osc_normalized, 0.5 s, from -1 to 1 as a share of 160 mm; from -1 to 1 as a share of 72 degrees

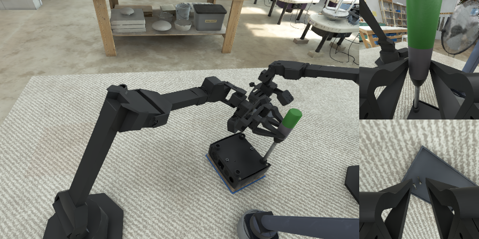R 470 -177 40, 7 4 -100, 57 -82 1, 22. L 182 -81 220, -76 -63 -14, -64 77 0, 32. Camera -121 261 625, 67 -13 -73, -14 -99 5

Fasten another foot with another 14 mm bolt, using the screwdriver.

[0.000, 0.000, 0.002, 0.000, 0.000, 0.000, 0.33, 0.002, 0.000, -0.024, -0.003, 0.001, 0.000, 0.18]
